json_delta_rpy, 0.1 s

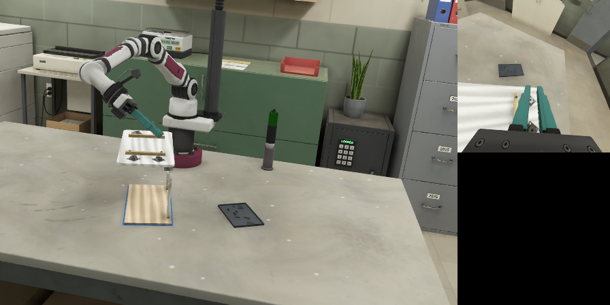R 515 72 265, 1 81 -58, 96 16 25, 13. Camera 1778 473 669, -94 -15 -32, -19 98 9

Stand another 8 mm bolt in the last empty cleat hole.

{"arm": {"position": {"x": -3.3, "y": 11.6, "z": -4.5}, "rotation": {"roll": -2.0, "pitch": -1.5, "yaw": 3.0}}}
